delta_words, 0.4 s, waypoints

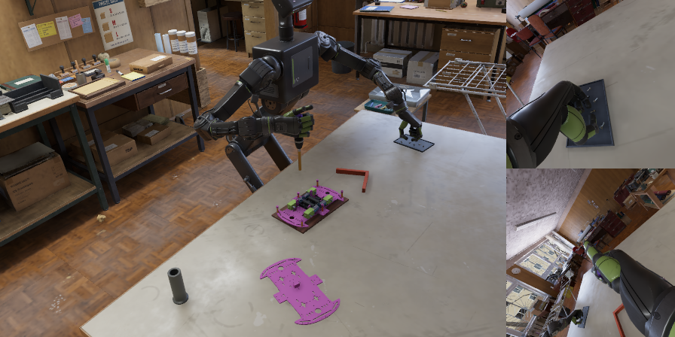R 140 644 1402, 81 -2 59, 59 1 -81, 0, tips 66 95 80, 22 51 80, 5 48 79, -12 47 78, -30 52 79. L 617 987 1761, -11 98 -17, -84 0 55, 5, tips 18 -33 107, 18 -61 108, 7 -43 74, -10 -40 66, -21 -39 60. Base. Camera 1759, -5 52 85, 100 9 0

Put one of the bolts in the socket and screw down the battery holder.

R right 0 tipaway 0t498500500i500500497m500500497r500500498l500500500 L right 5 down 16 near 1 tipaway 0 open 1t500500500i500500500m500500500r500500500l500500499 B500500500
